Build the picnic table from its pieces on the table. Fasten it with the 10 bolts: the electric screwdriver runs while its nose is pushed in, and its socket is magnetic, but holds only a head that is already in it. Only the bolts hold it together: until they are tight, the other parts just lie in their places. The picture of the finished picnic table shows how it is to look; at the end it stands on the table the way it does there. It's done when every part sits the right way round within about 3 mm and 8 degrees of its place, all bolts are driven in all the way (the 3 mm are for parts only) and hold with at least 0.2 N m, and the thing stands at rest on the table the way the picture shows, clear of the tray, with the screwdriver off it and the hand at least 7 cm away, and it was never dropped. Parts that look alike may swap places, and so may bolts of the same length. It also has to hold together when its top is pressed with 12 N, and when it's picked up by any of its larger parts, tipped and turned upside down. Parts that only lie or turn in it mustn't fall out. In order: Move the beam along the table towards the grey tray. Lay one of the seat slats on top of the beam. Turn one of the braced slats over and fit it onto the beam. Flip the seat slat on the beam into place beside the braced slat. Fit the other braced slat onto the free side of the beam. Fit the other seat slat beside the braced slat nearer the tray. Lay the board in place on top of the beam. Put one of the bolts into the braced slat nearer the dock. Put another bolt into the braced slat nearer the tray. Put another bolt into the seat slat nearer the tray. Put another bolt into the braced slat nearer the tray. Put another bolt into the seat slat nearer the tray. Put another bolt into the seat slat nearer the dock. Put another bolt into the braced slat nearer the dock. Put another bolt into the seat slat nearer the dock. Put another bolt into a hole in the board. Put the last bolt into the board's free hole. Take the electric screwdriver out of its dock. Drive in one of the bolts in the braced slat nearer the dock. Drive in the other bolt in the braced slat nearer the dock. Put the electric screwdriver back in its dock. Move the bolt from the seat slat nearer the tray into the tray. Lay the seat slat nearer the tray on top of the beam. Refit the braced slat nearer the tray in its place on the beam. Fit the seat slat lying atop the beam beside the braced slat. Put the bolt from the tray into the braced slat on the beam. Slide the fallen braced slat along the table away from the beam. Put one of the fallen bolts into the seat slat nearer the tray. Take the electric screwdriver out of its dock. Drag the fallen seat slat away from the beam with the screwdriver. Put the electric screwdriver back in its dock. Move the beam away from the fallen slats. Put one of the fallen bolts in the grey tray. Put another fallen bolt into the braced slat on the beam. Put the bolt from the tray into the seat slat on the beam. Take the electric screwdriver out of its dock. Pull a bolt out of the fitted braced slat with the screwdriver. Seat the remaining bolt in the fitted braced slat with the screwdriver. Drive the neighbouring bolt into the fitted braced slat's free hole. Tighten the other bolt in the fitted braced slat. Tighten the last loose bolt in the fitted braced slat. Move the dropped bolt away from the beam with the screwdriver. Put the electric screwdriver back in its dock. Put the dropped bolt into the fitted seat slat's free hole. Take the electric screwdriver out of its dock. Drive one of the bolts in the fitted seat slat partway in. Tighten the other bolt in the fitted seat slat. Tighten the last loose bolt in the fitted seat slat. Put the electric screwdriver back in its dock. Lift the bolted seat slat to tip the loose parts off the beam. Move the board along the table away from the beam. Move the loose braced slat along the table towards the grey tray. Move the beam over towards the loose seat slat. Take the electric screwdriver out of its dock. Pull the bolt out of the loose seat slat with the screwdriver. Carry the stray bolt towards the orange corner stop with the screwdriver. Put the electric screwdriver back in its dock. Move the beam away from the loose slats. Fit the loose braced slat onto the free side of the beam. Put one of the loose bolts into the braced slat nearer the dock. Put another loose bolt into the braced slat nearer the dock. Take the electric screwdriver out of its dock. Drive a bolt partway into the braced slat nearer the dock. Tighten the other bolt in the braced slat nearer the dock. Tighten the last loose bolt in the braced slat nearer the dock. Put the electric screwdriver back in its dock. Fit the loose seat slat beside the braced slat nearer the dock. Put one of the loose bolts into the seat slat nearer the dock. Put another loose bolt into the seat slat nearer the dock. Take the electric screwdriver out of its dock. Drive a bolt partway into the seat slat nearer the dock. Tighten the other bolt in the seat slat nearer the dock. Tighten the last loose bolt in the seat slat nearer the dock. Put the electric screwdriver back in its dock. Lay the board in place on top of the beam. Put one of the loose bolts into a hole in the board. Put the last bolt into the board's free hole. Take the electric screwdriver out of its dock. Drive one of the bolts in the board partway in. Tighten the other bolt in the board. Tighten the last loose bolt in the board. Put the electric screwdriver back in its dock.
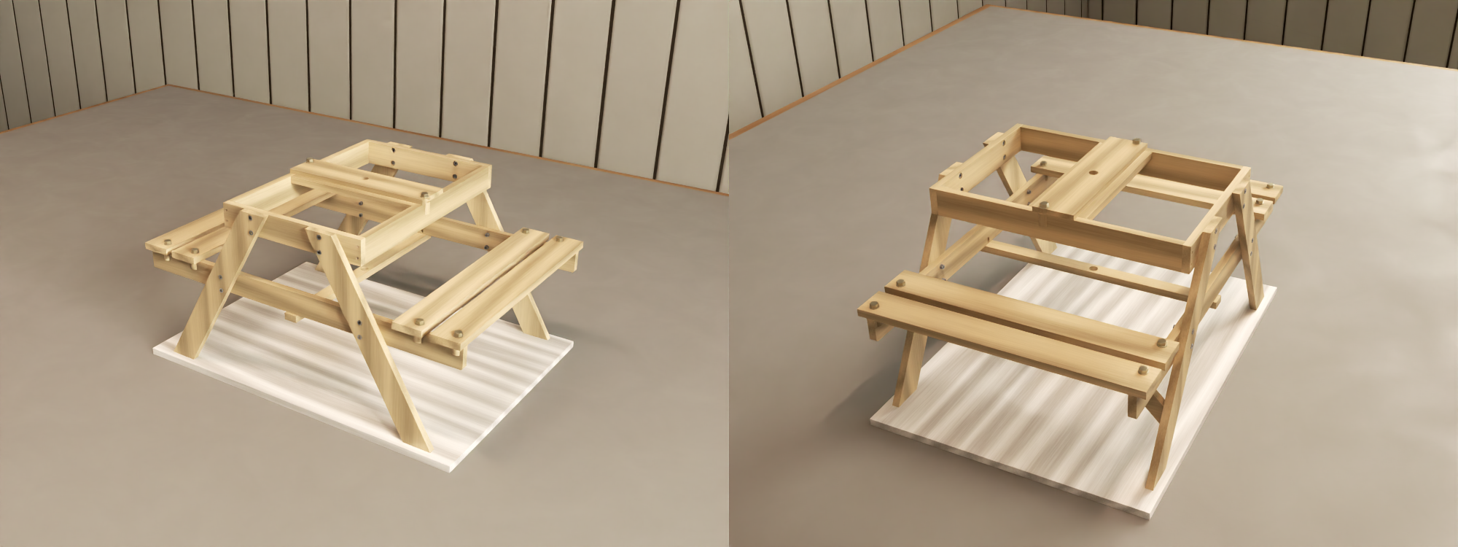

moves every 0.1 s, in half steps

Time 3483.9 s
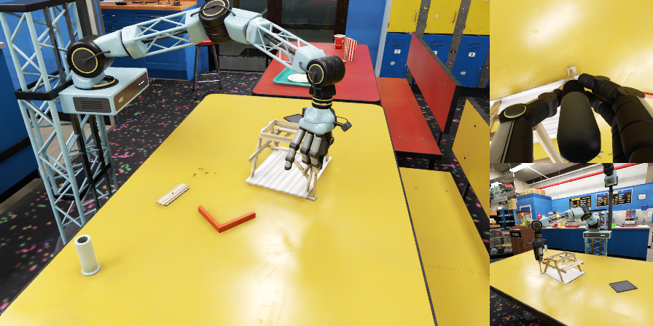C530 R553641514498600499426498432024t500478675i530518677m500526678r470595676e476550597

hold
hold
hold
hold
hold
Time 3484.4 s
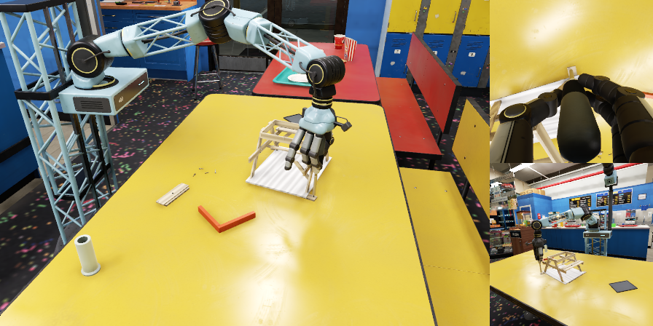C530 R553641514498600499426498432024t500478675i530518677m500526678r470595676e476550597

hold
hold
hold
hold
hold
hold
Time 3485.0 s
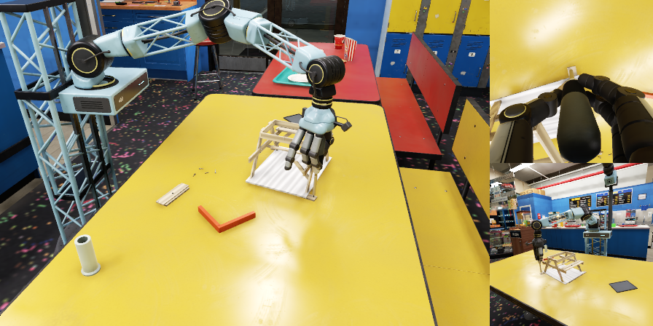C530 R553641514498600499426498432024t500478675i530518677m500526678r470595676e476550597

hold
hold
hold
hold
hold
hold
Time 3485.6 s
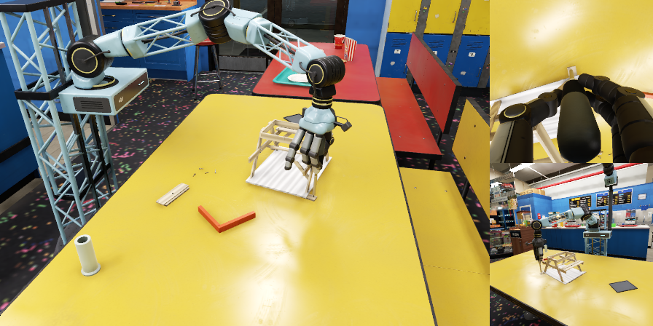C530 R553641514498600499426498432024t500478675i530518677m500526678r470595676e476550597

hold
hold
hold
hold
hold
